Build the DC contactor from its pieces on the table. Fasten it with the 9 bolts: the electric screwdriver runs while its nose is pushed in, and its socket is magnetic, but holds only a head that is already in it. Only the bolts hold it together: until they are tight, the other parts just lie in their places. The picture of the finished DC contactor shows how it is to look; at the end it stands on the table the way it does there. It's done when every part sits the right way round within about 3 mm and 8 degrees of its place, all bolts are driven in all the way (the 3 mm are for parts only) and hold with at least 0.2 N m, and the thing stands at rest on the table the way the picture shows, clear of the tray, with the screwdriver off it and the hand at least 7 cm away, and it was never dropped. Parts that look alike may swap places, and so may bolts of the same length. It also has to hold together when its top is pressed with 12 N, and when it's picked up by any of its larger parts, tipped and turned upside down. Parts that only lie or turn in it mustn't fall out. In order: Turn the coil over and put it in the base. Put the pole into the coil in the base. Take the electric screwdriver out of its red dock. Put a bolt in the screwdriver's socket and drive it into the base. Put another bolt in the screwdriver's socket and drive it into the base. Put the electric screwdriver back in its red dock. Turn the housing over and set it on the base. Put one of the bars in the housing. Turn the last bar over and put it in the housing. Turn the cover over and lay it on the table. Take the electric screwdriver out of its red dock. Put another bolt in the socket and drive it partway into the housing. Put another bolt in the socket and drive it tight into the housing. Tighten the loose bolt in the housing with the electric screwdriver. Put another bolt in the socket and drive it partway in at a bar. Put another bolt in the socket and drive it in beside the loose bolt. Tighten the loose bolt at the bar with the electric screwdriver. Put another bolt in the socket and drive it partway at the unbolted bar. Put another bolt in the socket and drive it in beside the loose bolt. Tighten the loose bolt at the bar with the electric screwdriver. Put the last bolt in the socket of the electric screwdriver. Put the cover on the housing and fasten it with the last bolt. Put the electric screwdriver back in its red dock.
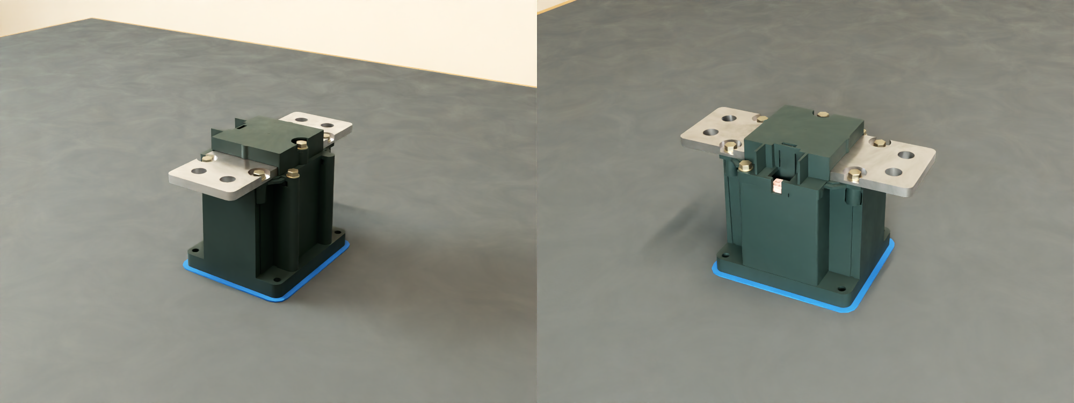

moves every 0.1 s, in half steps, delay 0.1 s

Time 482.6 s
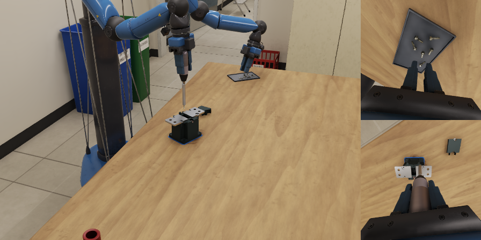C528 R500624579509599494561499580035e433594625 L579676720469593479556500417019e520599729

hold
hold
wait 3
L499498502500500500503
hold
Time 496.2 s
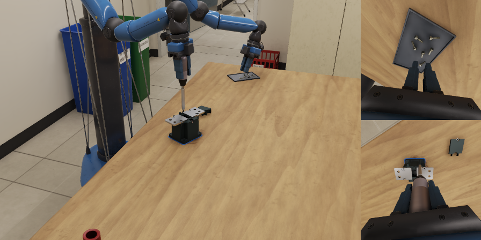C528 R499628579509599494561499580035e431596625 L579676720469593479556499417016e520599729

hold
hold
L500500500499500498503
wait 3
R501498502 L500498500500500500503
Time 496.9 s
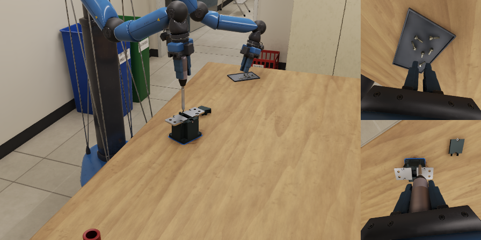C528 R499628579509599494561499580035e431596625 L579676720470593478556499417016e519600729

R499498502 L500498500500500500497
R499500502
R500502500
R500506500
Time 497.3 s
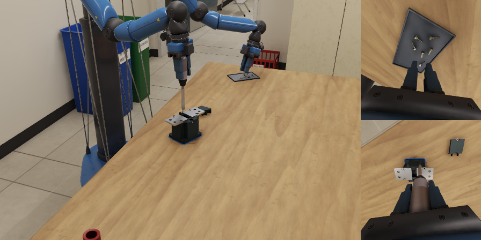C528 R499628579509599494561499580035e431596625 L579676720470593479556499417019e519600729

R500506500
R498506501
R500498500
R500496500
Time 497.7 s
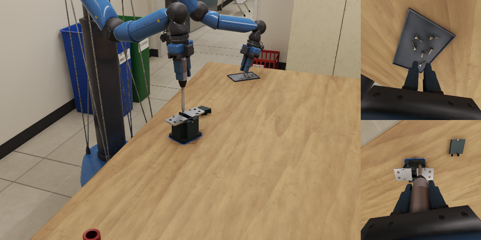C528 R499629579509599494561499580035e431596625 L579676720470593478556499417016e519600729

L500500500500500500503
hold
hold
hold
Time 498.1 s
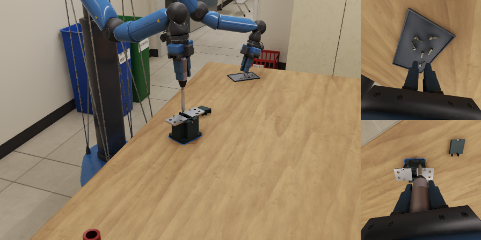C528 R499629579509599494561499580035e431596625 L579676720470593479556499417016e519600729

L500498500500500500497
hold
hold
L498500501500500500508
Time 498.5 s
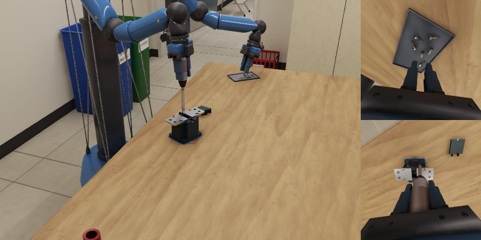C528 R499629579509599494561499580035e431596625 L579676720470593479556499417017e519600729

hold
hold
hold
L500500500500500500497
hold
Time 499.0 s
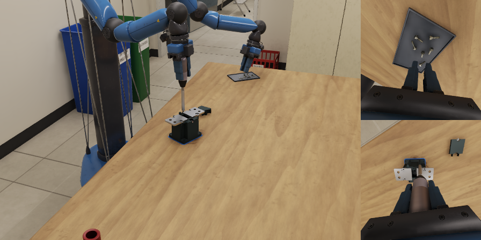C528 R499629579509599494561499580035e431596625 L579676720470593479556499417017e519600729

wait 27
R500500500
R501504502
R501508502
R501512502
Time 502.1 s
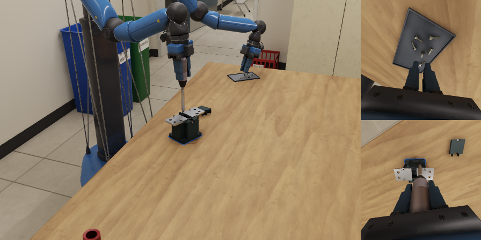C528 R499629579509599494561499580035e431596625 L579676720470593479556499417014e519600729

R500514500
R501514502
hold
R501512502
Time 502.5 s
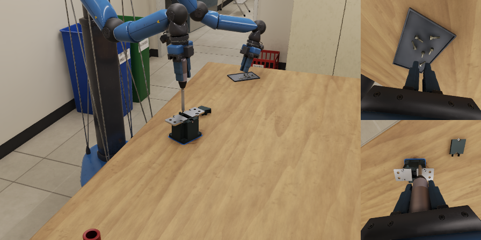C528 R499630579509599494561500580035e431596626 L579676720470593478556499417014e519600729

hold
hold
hold
hold
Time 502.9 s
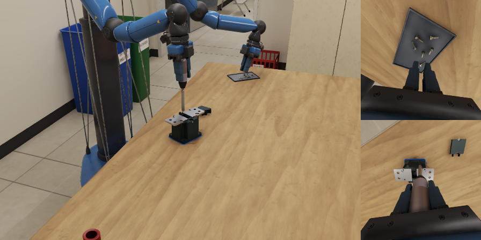C528 R499631579509599494561500580035e431596626 L579676720470593478556499417014e519600729

hold
hold
hold
hold
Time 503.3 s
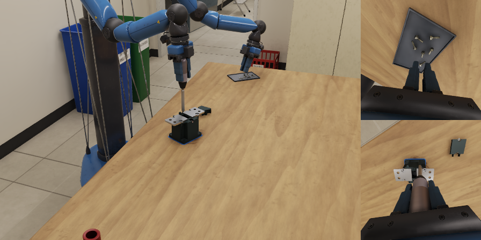C528 R499631579509599494561500580035e431596626 L579676720470593478556499417014e519600729

hold
hold
hold
hold
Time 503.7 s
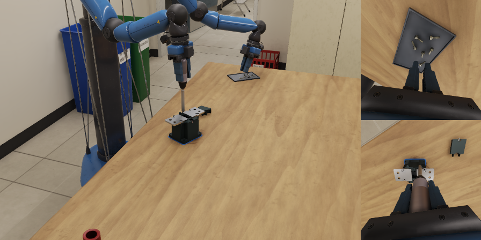C528 R499631579509599494561500580035e431596626 L579676720470593479556499417014e519600729

hold
hold
hold
hold
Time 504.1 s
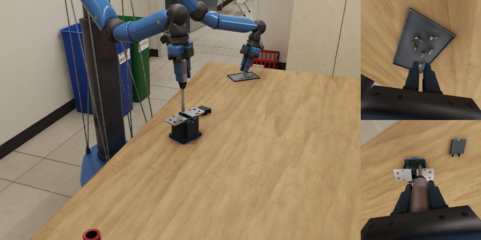C528 R499631579509599494561500580035e431596626 L579676720470593479556499417014e519600729

hold
hold
R501504502
R501500502
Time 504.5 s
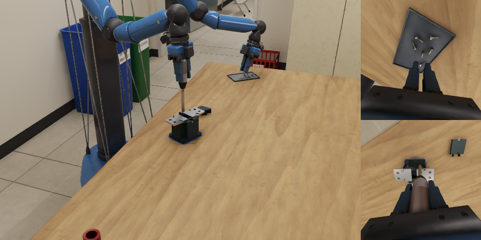C528 R499631579509599494561500580035e431596626 L579676720470593479556499417014e519600729

R501492502
R501480502
R500472500 L500498500
R500470500
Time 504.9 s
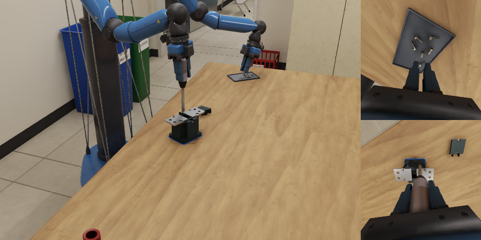C528 R499629579509599494561500580035e431596626 L579676720470593479556499417014e519600729

R498482501
hold
hold
hold
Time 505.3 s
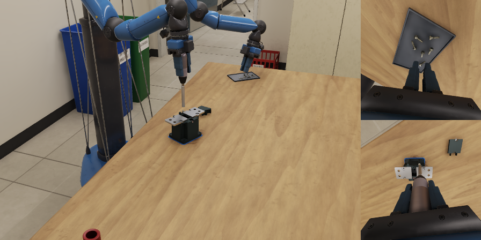C528 R499626579509599494561499580035e432595625 L579676720470593479556499417014e519600729

hold
hold
hold
hold
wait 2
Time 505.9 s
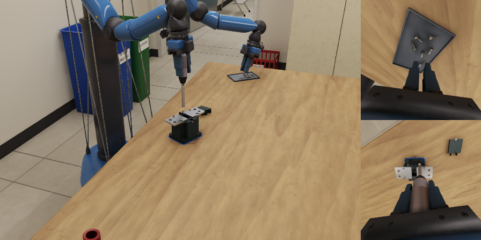C528 R499626579509599494561499580035e432595625 L579676720470593479556499417014e519600729

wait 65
L498504501
L496510501
L496518499500502500500
L496524499
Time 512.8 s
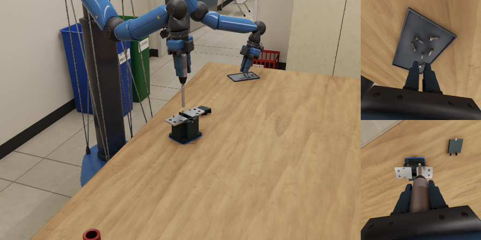C528 R499626579509599494561499580035e432595625 L578678720470593479555499417014e520600729

L498524499499502498500
L498522499
L498514501
L500506500
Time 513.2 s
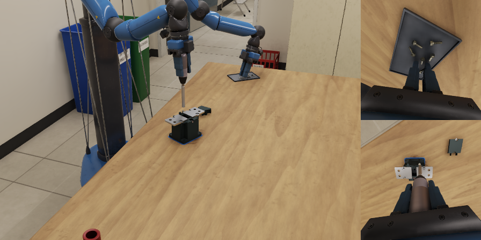C528 R499626579509599494561499580035e432595625 L578683720470593479555498416014e521599729

hold
L500500500
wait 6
L498498501500500500497
hold
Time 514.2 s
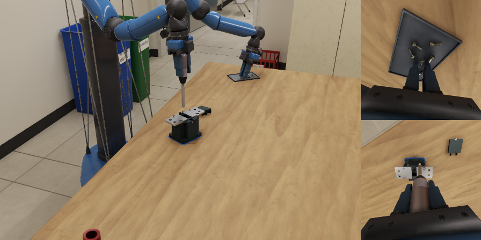C528 R499626579509599494561499580035e432595625 L578684719470593479555498416014e521598729

hold
hold
L500500500500500500497
hold
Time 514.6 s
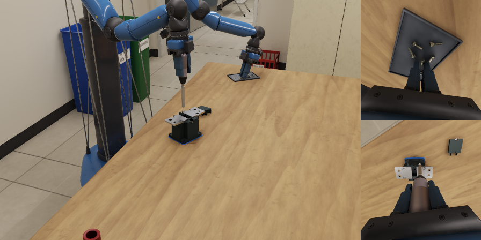C528 R499626579509599494561499580035e432595625 L578684719470593479555498416007e521598729

hold
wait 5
L499498502501500498500
L499498504503500495500
L500502506507500489500
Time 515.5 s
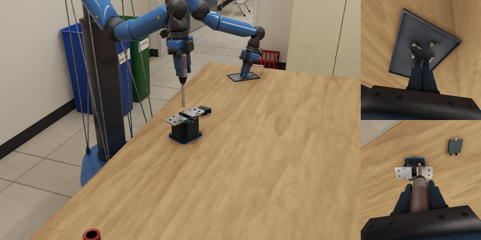C528 R499626579509599494561499580035e432595625 L578683720471593479555498416007e521599729

L500504506511500482500
R498496501 L502504506516500476500
L501504504517500474500
L501504504519500473500
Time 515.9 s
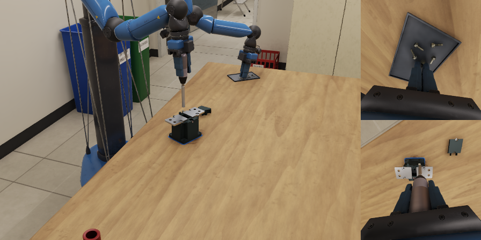C528 R499626579509599494561499580035e432595625 L579684721486598489555498416007e508607727

L501502504519500473500
L498500501511500482500
hold
hold
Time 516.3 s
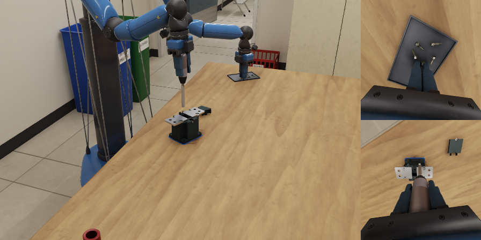C528 R499626579509599494561499580035e432595625 L578684721501600499554499416007e499611725

L500500500
hold
hold
hold
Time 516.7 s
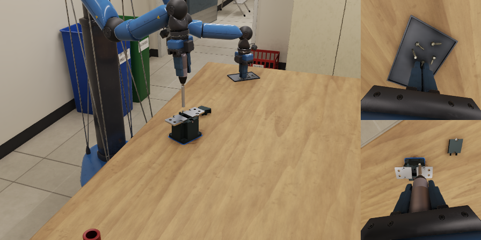C528 R499626579509599494561499580035e432595625 L578685721501600499554499416007e499611725

L498500501500500500497
hold
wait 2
L500498500
hold
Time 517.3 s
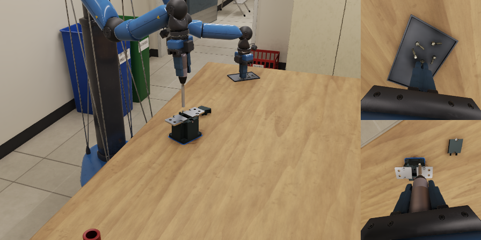C528 R499626579509599494561499580035e432595625 L578685721501600499554499416003e499611725

hold
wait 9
R498498507502500499500 L498494501
R495498516503502497500 L498488501
R489496531508504491500 L495480497500496500500
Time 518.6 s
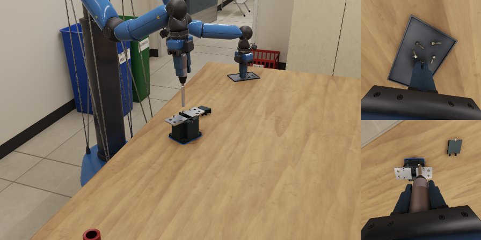C528 R499626580510599495561497579035e431596626 L578683721501600499554499416003e498611725

R486496548513504488500 L491474492498488501500
R480498563518506484500 L482472482494474502500
R475498575523508480500 L473472475493462504500
R473498584525510478500 L463474467492448507500
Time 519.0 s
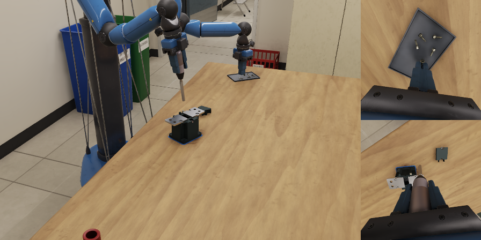C528 R496626591520598505563483576035e425601629 L575678718501600497566497425003e496612725

R474500587526510477500 L454482458488436510500
R474500587526510477500 L450488453490432514500
R474498587526510475500 L447488451491430517500
R474496587526508475500 L445488452491428519500
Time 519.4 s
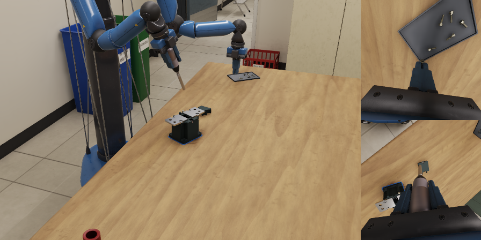C528 R490626610538590520563458565035e412610638 L565675709496599488594500465003e489614725

R473494588526508477500 L445488452492428521500
R475494581525508478500 L446488454494430523500
R477496570521508481500 L448488453495430525500
R480496552517506486500 L447488451498430528500
